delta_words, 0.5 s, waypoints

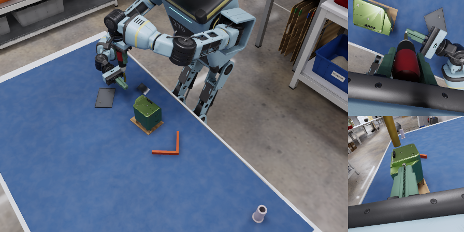R -242 1161 1120, 66 13 -74, -75 4 -66, 2. L -235 969 1112, 0 100 0, -78 0 63, 37. Base. Camera 1329, 1 78 63, 100 -1 0

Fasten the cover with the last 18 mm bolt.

R right 1 up 2 near 1 tipnear 2 cw 1 tipleft 1 close 2 L down 28 close 10
